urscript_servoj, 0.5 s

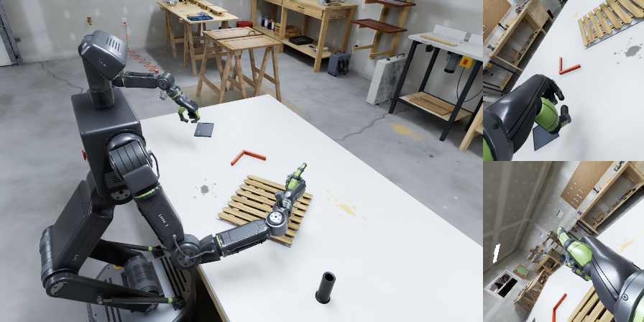R joints 14 33 8 84 122 -47 4, 553 -295 239, 25 96 11, 95 -27 15, 0, tips 66 94 79, 22 35 65, 5 32 58, -12 29 53, -27 35 68. L joints 32 82 -34 125 81 -56 5, 402 289 173, -1 -1 -100, -82 58 0, 4, tips 18 -33 106, 18 -61 108, 7 -44 74, -10 -40 66, -21 -39 59. Torso joints 396. Base. Camera -54 -1002 942, 41 70 -59, 88 -48 4
servoj([0.2412, 0.5685, 0.1371, 1.4629, 2.1334, -0.8236, 0.0777]) # right
rq_move(255) # right
set_thumb([0.066, 0.094, 0.079]) # right
set_index([0.022, 0.035, 0.065]) # right
set_middle([0.005, 0.032, 0.058]) # right
set_ring([-0.012, 0.029, 0.053]) # right
set_little([-0.027, 0.035, 0.068]) # right
servoj([0.5636, 1.4225, -0.5866, 2.1745, 1.4134, -0.9800, 0.0806]) # left
rq_move(244) # left
set_thumb([0.018, -0.033, 0.106]) # left
set_index([0.018, -0.061, 0.108]) # left
set_middle([0.007, -0.044, 0.074]) # left
set_ring([-0.010, -0.040, 0.066]) # left
set_little([-0.021, -0.039, 0.059]) # left
set_torso([0.396])
set_base([0.000, 0.000, 0.0000])

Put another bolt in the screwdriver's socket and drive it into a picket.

servoj([0.2448, 0.5659, 0.1320, 1.4570, 2.1288, -0.8240, 0.0733]) # right
rq_move(254) # right
set_thumb([0.065, 0.095, 0.079]) # right
set_index([0.022, 0.037, 0.061]) # right
set_middle([0.005, 0.036, 0.056]) # right
set_ring([-0.012, 0.031, 0.050]) # right
set_little([-0.027, 0.036, 0.065]) # right
set_middle([0.006, -0.044, 0.074]) # left
set_base([0.000, 0.000, -0.0001])
